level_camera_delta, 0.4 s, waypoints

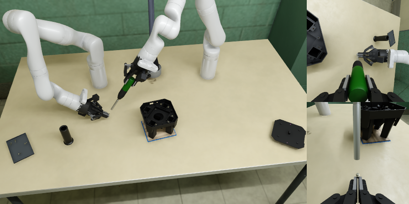R -259 1063 909, 76 64 8, 11 0 -99, 2. L -109 847 927, -51 86 -7, -85 -51 -10, 31. Camera 1121, 0 73 68, 100 1 0

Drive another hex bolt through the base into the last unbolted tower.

R500500500500500500498 L498507498500500500490
